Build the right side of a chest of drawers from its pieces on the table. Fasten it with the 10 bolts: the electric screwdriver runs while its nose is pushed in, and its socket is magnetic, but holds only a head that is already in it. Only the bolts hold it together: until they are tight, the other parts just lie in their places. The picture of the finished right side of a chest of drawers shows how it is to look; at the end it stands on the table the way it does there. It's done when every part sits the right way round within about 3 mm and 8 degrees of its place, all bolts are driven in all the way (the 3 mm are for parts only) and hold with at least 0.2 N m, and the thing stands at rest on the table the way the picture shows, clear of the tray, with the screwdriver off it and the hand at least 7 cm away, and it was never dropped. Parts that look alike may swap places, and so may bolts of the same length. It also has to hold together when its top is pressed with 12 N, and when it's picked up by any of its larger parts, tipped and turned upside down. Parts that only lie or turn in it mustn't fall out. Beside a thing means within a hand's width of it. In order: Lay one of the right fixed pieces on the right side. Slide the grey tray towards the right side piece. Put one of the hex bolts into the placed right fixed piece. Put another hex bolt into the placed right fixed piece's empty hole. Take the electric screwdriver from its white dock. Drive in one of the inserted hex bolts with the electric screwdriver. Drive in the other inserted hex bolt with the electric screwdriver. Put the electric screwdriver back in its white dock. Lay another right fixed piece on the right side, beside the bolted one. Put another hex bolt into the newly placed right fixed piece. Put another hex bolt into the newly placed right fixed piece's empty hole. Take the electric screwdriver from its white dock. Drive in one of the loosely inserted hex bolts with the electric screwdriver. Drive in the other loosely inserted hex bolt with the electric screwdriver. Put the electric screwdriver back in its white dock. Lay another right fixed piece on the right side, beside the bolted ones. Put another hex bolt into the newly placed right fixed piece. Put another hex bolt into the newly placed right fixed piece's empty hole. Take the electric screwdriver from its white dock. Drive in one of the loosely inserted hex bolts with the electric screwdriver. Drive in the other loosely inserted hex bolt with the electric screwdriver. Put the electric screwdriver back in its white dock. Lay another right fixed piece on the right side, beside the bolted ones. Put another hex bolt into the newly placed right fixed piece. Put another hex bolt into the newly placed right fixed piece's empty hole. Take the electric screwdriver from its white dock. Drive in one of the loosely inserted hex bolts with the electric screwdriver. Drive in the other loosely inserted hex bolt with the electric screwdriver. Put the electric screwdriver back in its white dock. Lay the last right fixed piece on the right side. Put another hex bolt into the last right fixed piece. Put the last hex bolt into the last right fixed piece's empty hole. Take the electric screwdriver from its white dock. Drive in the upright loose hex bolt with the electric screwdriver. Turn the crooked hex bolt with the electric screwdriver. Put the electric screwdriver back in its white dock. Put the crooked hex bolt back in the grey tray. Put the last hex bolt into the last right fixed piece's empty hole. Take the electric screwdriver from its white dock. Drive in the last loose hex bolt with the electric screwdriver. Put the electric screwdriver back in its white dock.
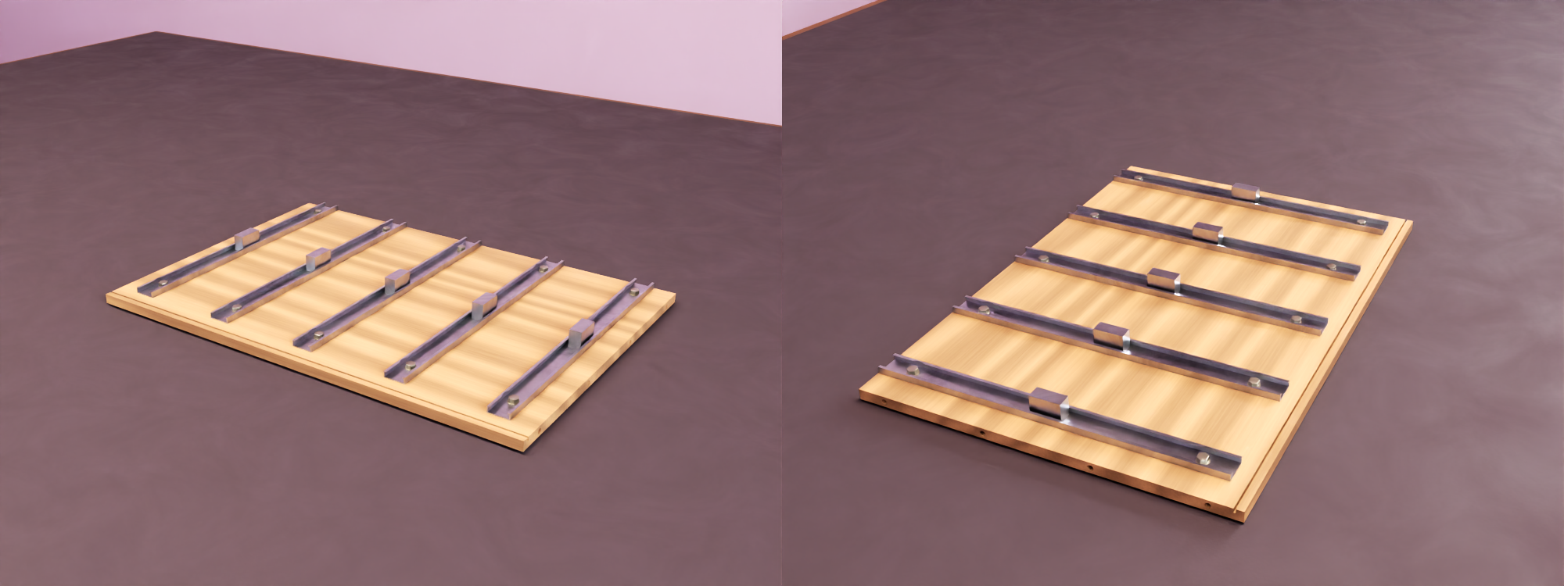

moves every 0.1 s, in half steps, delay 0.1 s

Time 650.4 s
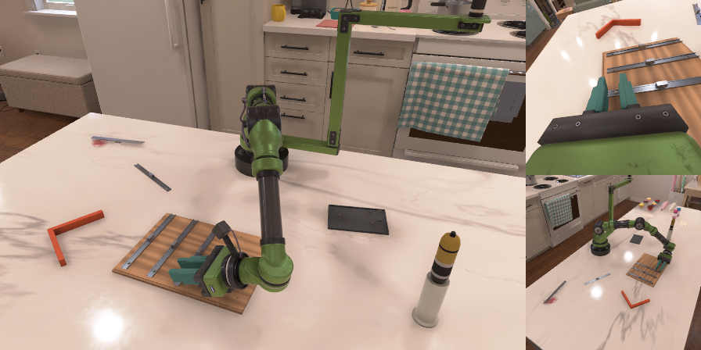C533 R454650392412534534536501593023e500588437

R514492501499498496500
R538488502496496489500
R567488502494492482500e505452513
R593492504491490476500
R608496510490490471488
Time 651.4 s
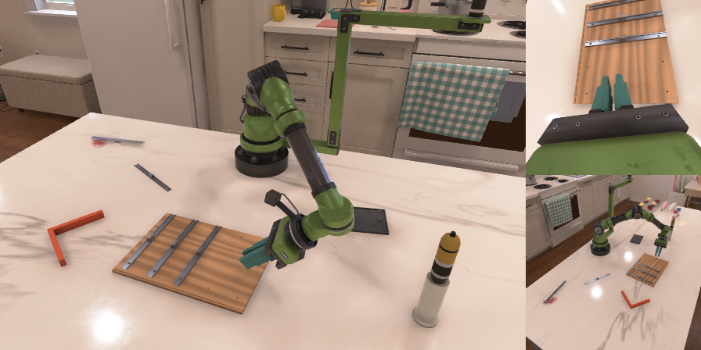C533 R493647397427567516524503597011e503567446

R609502534489492465500
R610502539491494465500e486476515
R609504543491494465500
R607504544493494466500
R607504546493496466500
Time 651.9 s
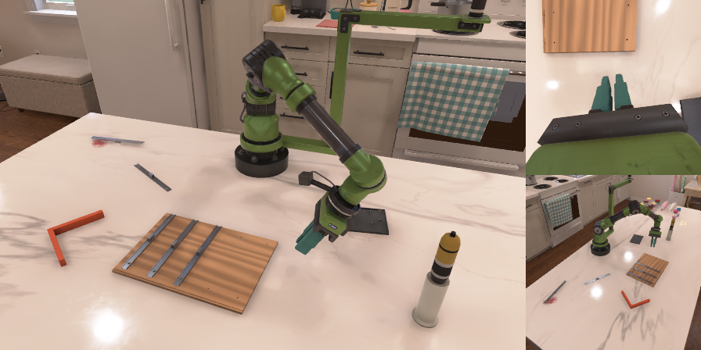C533 R523648407451587503518506598011e501559450

R605504552496498464500
R606502556498498465500e489498502
R604502558497498467500
R599502561499498467500
R592502565501498467500
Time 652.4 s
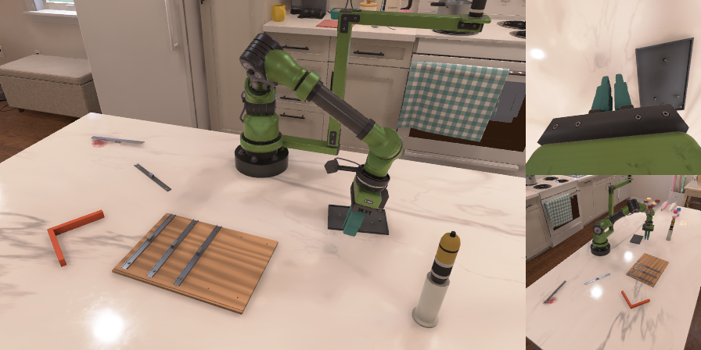C533 R552649421481598498516505598011e500557452

R580504563502500472500e497508493
R563510551503500478500
R542516534501500484500
R521516517
R507512506
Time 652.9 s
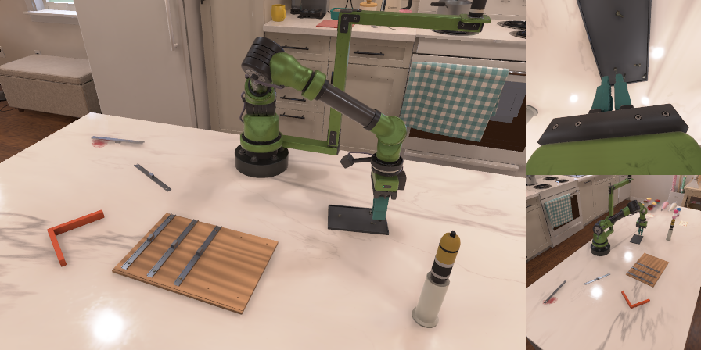C533 R570650435503600499516501599011e500559451

hold
hold
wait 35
R498500500
R492504500
R484508500
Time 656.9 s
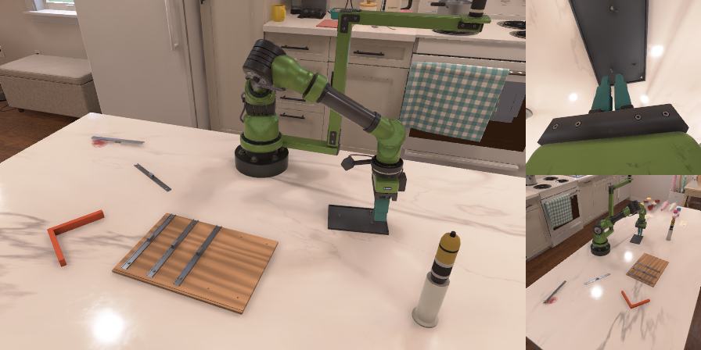C533 R572652436505600499517500599011e501559450

R473514502
R466518505
R474520505502500498500
R487520501
R496516501500500500500
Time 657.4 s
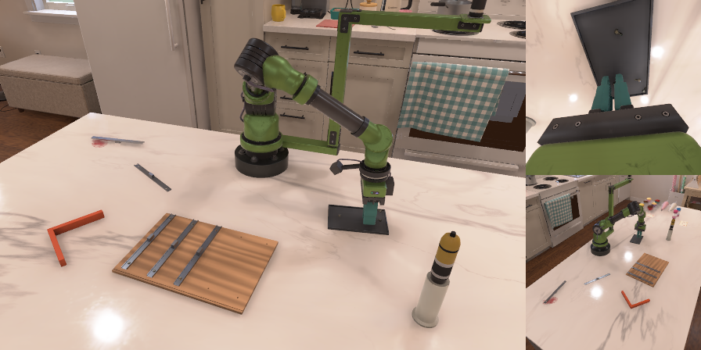C533 R565656437505600499517500599011e496559450

R500508500
R500504500
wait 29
R500502500
hold
R500500502
hold
R498502500
R498502500
hold
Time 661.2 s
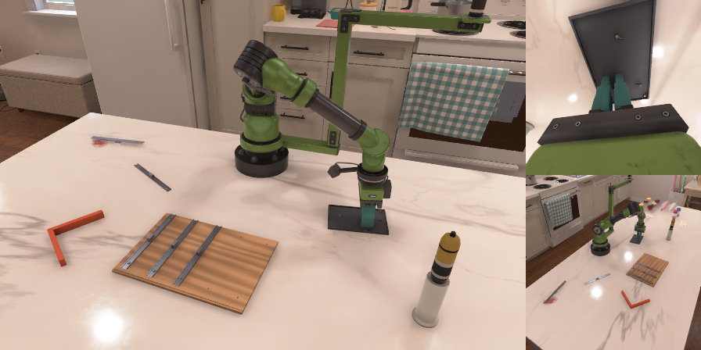C533 R565658437505600499517500599011e496560450

hold
hold
hold
hold
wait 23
R498502500500500500489
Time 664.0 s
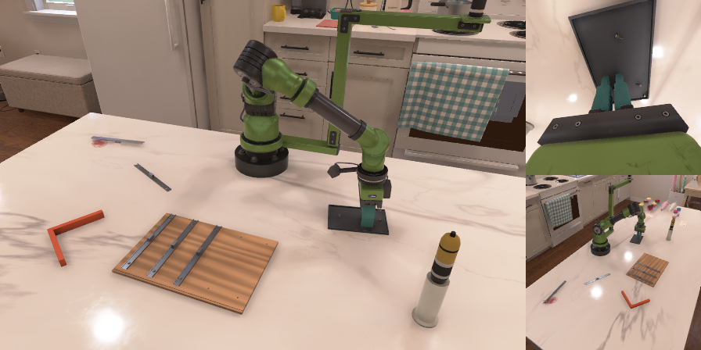C533 R565658437505600499517500599011e496560450

hold
hold
hold
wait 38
R498498500
R496492499502500502500
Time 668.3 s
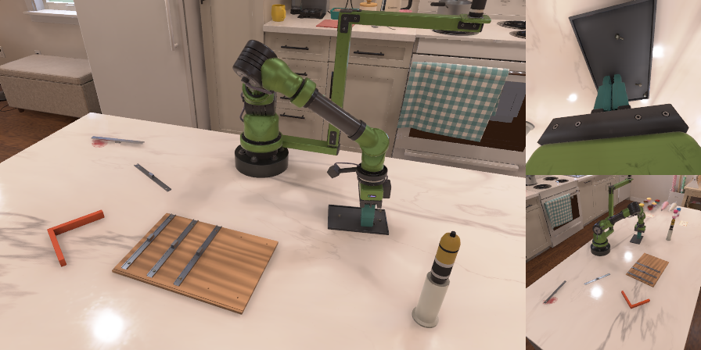C533 R564658437506600499516500599006e496560450

R485480495502500509500
R468470487503500515500
R437468478504500528500e495482513
R410474470506500538500
R392484468507500544500
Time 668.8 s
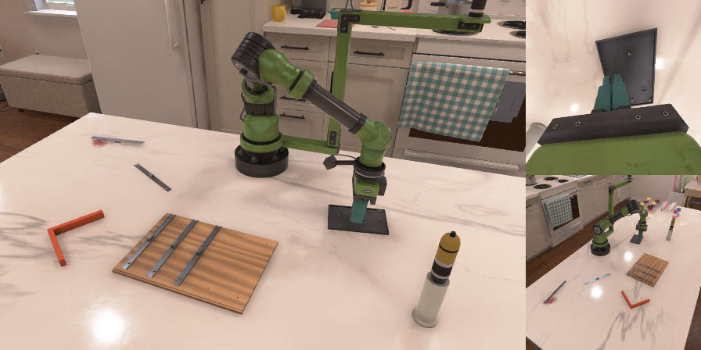C533 R554652434490599502517500599006e495556452

R384490470508500547500
R379492473510500549500
R378494479510502549500e513502499
R378496486510504547500
R377498491512504548500
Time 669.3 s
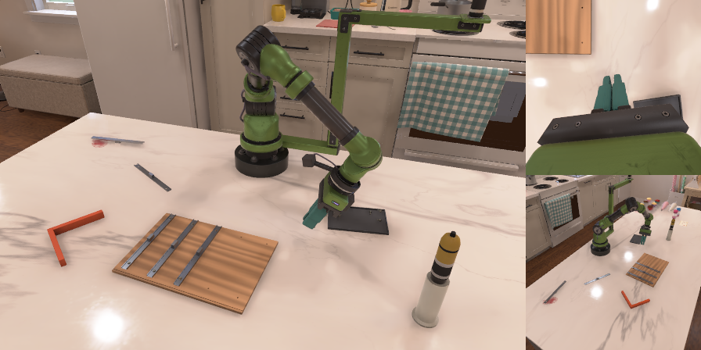C533 R526649427453588510518499598006e498554455

R380496496512506548500
R381492500511508545500
R382490507511510545500e503516488
R382490513509512545500
R386490516509512543500
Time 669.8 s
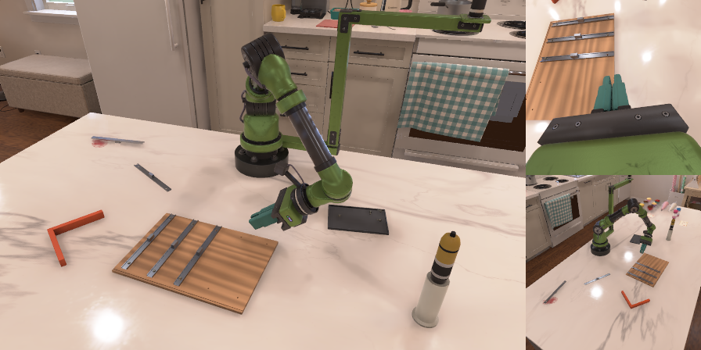C533 R490647427421556524527497596006e500556452

R398492518508512537500
R423502516504510528500
R451514510502508519500
R476516505
R493512503
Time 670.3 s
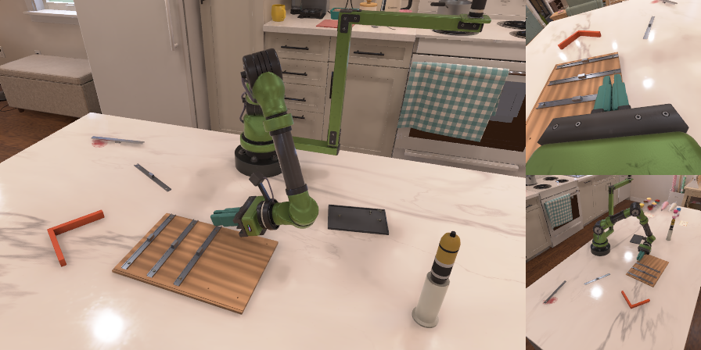C533 R469648431412533534537501593006e500562448

R500506502500500500500
hold
hold
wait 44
R500502500
R498506498
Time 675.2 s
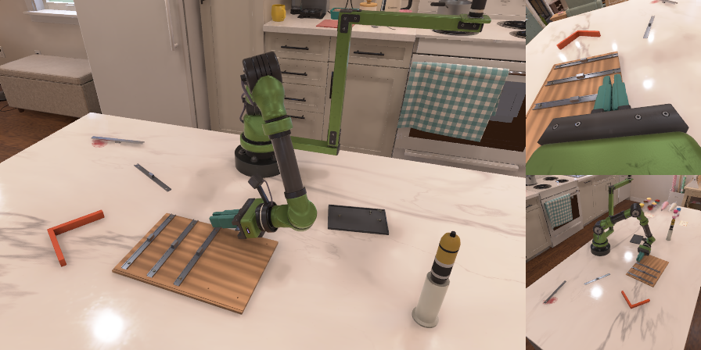C533 R469649431412533534537501593006e500564447

R498510498502500500500e493510494
R500512500
R502512500
hold
hold
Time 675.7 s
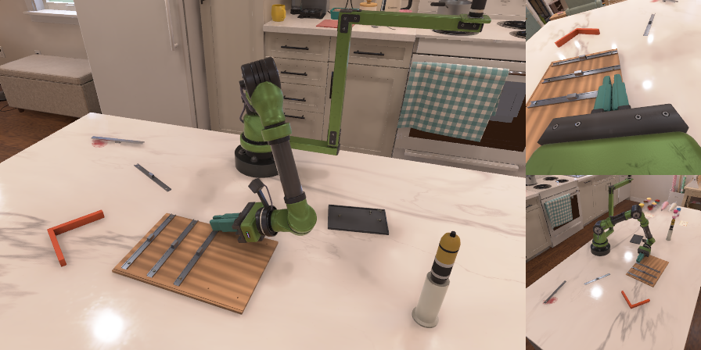C533 R469651431412532535537500593006e499566446

hold
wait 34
R500502500
R498504500
R498504500
R500504500
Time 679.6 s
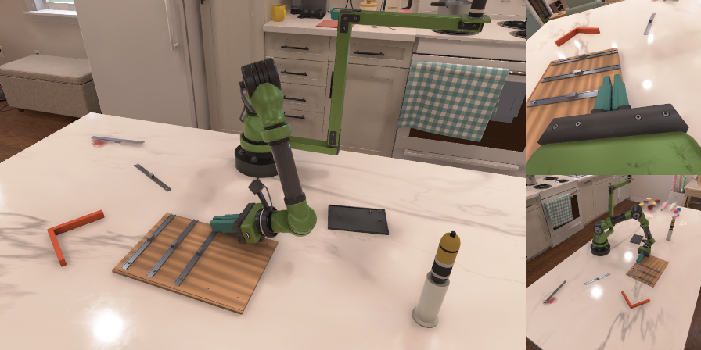C533 R469652431412532535537500593006e499567446

R502504500
R500504500
R500504500
hold
R498502500
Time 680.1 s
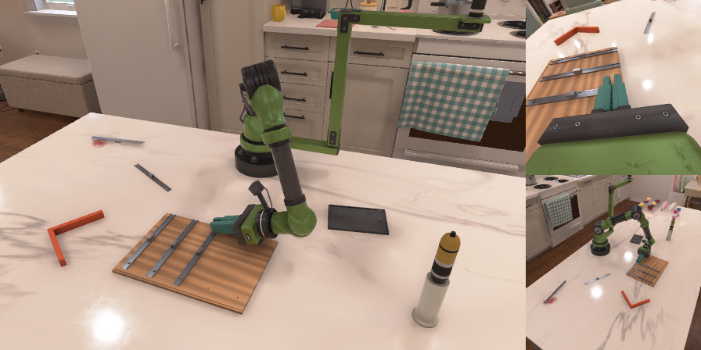C533 R469653431412532535537500593006e499567445

R498502500
hold
hold
hold
hold
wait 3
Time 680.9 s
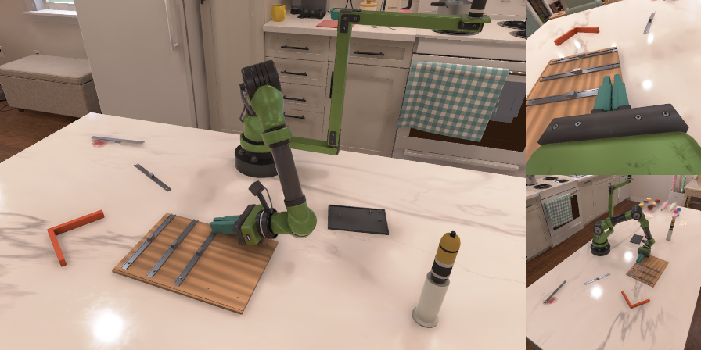C533 R469653431412532535537500593006e499568445

hold
hold
hold
hold
hold
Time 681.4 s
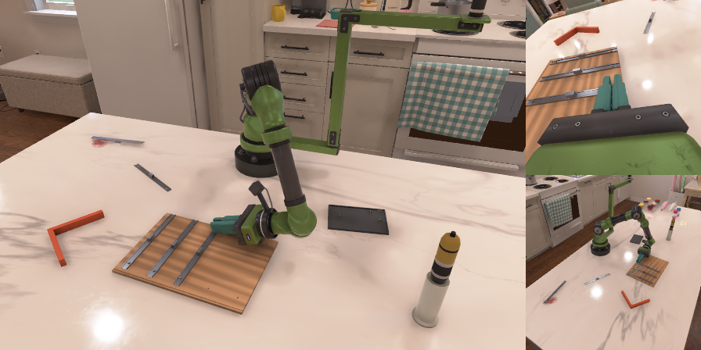C533 R469653431412532535537500593006e499568445

hold
hold
hold
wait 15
R498502500500500498515
R498502500500500498504
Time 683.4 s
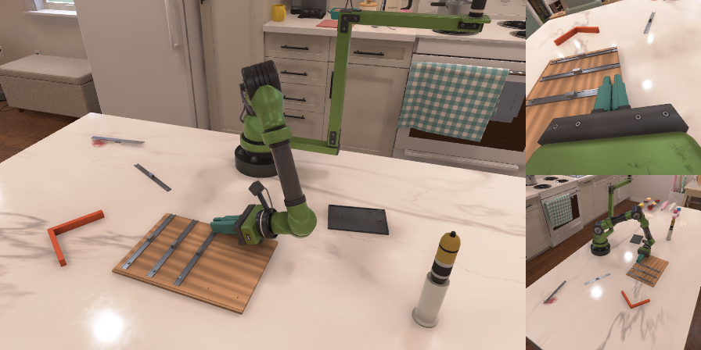C533 R469653431412532535537500593006e499568445

hold
R498500500
R500496500
R500490500
R500488500500498500513
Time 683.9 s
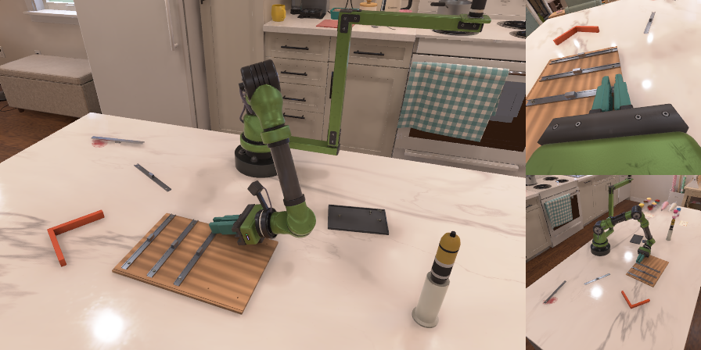C533 R469653431412533535537500593010e499567445

R500488500
R500490500
R500494502
hold
hold
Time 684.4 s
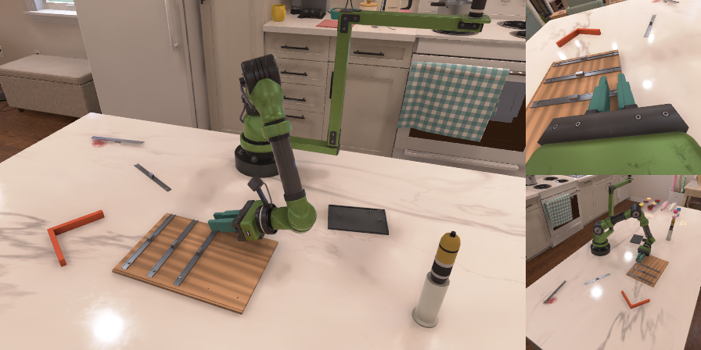C533 R469650431412533534536500593023e499565447

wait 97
R502496498498502500500
R505492495496502499529
R516480481491502494500
R530468466487502487500
R547462447480504479500
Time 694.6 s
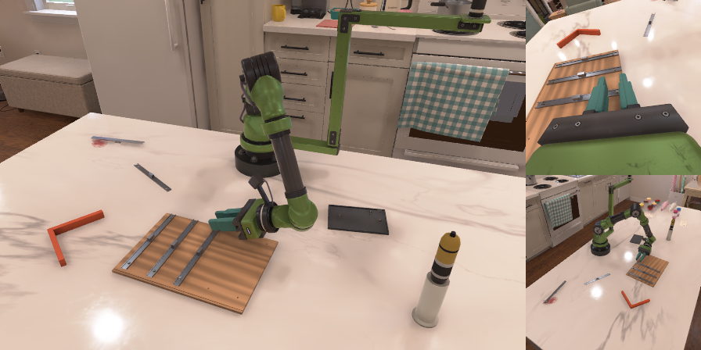C533 R470648429413535534537502593023e499563448

R560460431473506474500
R571460428470506471500e494476517
R575460430470504469500
R578462433470504469500
R580464434468506468500
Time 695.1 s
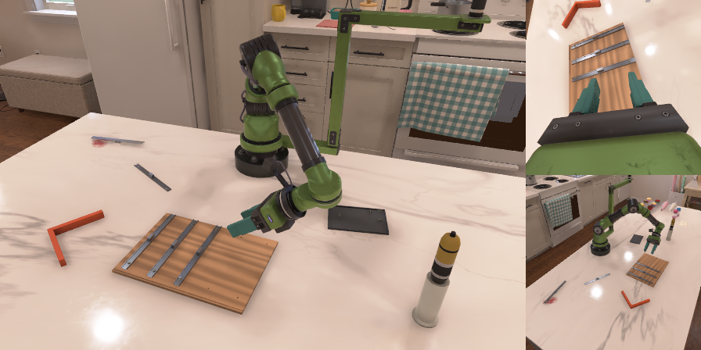C533 R487637412426563526543514589052e499556453

R584462436470506467500
R587460439470504467500e499496504
R589460440471504465500
R589462440471504465500
R593460443471504465500
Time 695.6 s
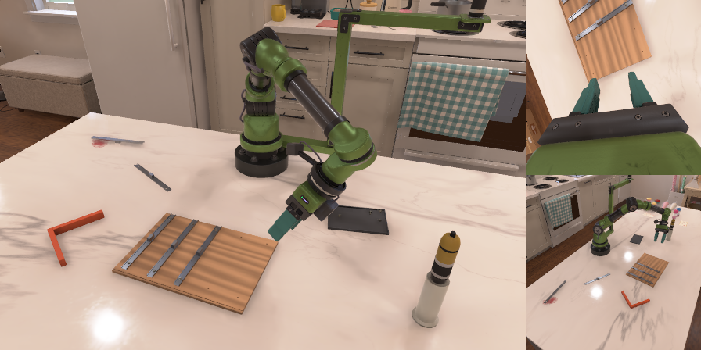C533 R510626395451587508554523581052e500554454

R596460447471504463500
R599460450473504463500
R600460454473504463500e506510493
R600456456476504462500
R595450457476504462500
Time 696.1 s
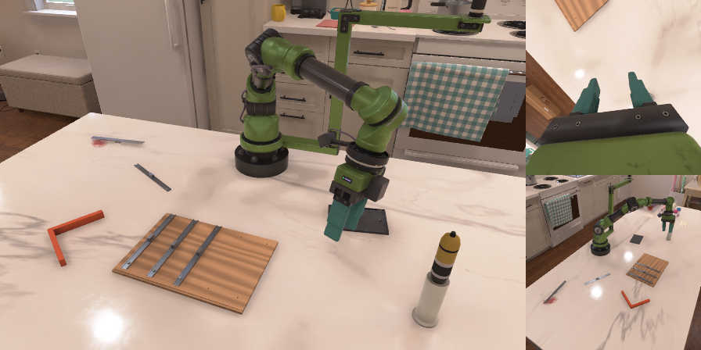C533 R537615381482597485565523573052e502555453

R595446461477502464500
R592442465479502465500
R595452468479502465500
R599468469478502462500
R590486473481502465500
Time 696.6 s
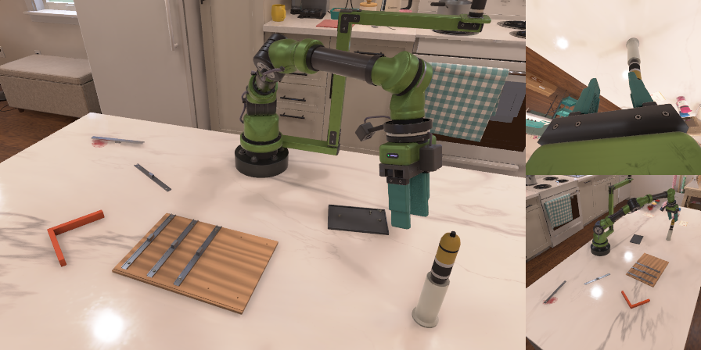C533 R562600371514593466573514567052e507558452

R572500481488502473500e503518486
R545508489491502484500
R520510494495500493500
R505506497
R500504500500500498500
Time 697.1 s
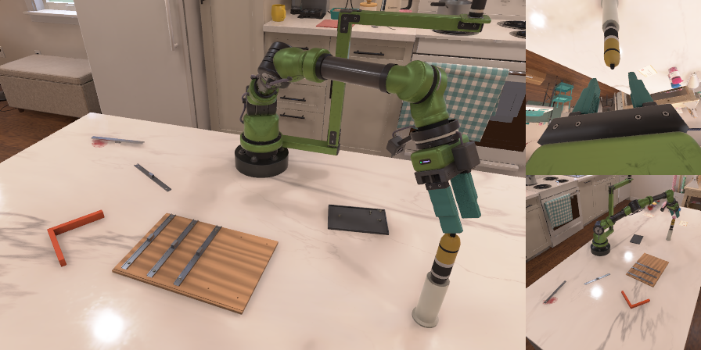C533 R578599367531584455576506564052e509561450

hold
hold
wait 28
R500502500
R500514500503500503500
R500530500507500504500
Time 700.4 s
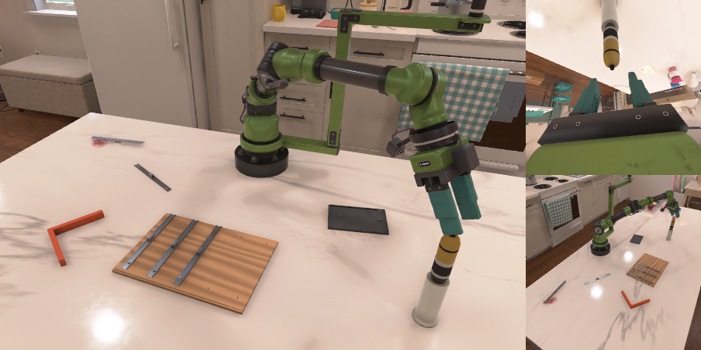C533 R578600367532584456576505565052e508561450

R503554503515500507500
R503574503520500511500
R502582502522500513500
R498576502520500513500
R498552500513500507500
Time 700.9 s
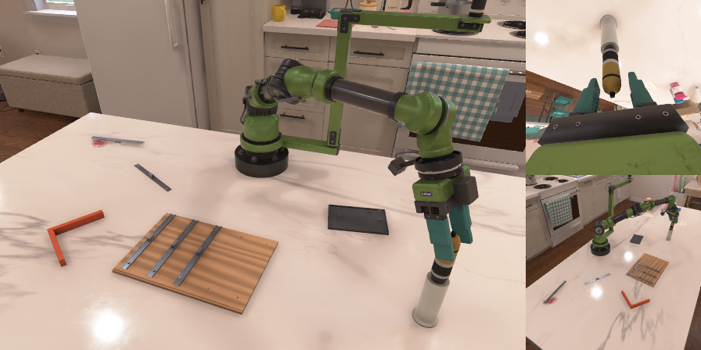C533 R578615367525591468576502565052e516570446

R498528498505500503500
R498510498
hold
hold
R500498500500500500460
R500500500500500500460
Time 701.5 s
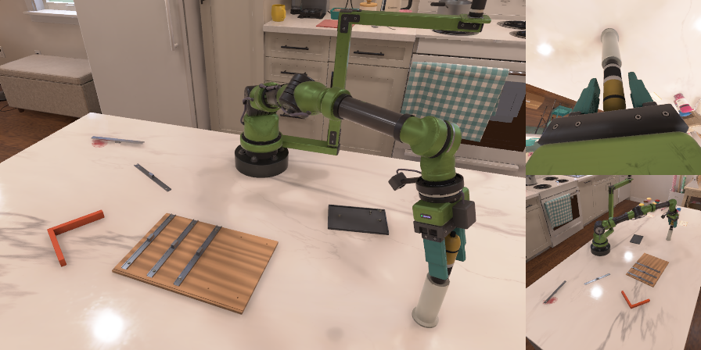C533 R578623367522594474576500565052e520576445

R500500500500500500460
hold
R500500500500500500460
hold
hold
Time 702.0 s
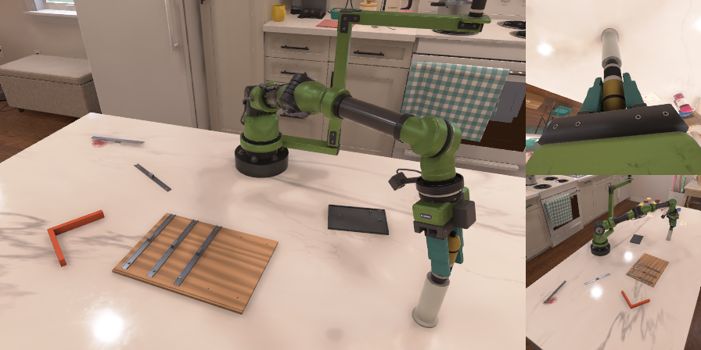C533 R578623367522594474576501565035e520576445

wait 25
R500496500
R502486500
R501462504498500500500
R499438506494500499500
R494414509491500496500
R491404512489500494500
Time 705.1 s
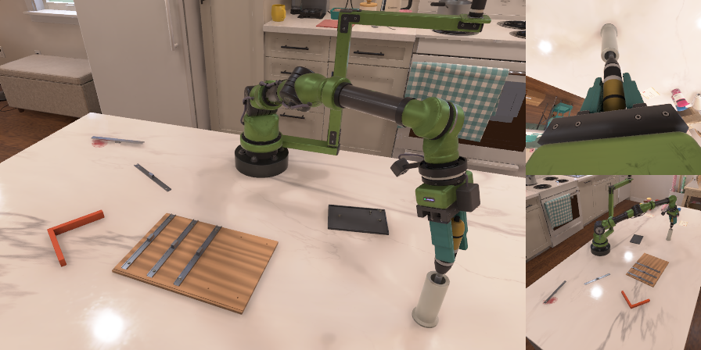C533 R578614368523593471576502565035e520572446

R481406512487504493500e461446520
R463422508489506495500
R437450498492512498500
R414482491498520502500
R398506488502524502500
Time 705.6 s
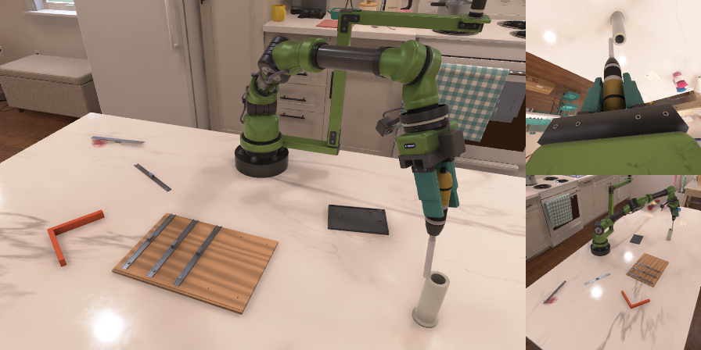C533 R567594369524589461580505559035e509558452

R388516488502526502500
R383518493503528503500e435478518
R382516499503530503500
R383516501503532503500
R383516503504532501500
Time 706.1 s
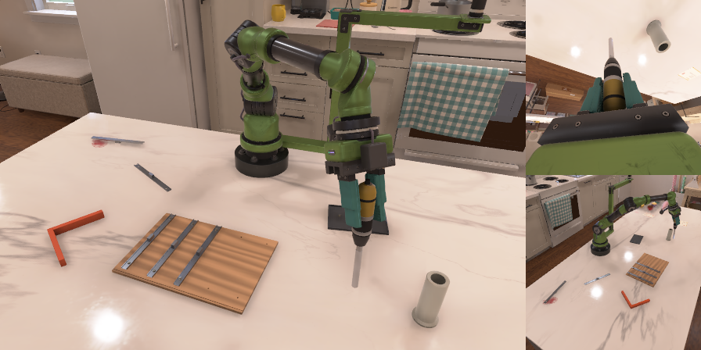C533 R537599367511590458593506536035e492552457

R384514507504532501500
R385514512506534501500e459486526
R386514516506534501500
R385514520504536501500
R387516522502538498500
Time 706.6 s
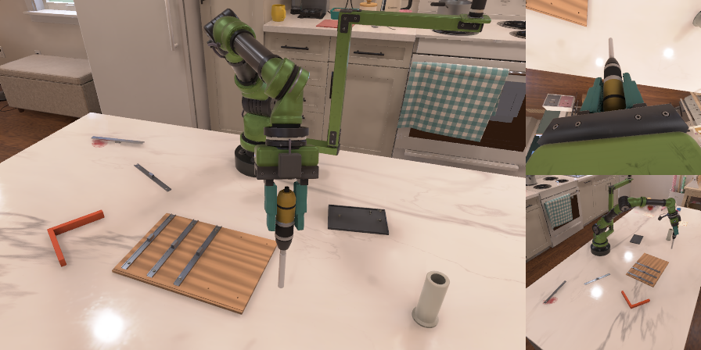C533 R505603370498592461600505506035e480547465

R388518525504538499500
R390520527504538499500e470494524
R391518529503540497500
R392518536503542497500
R395516538503542497500
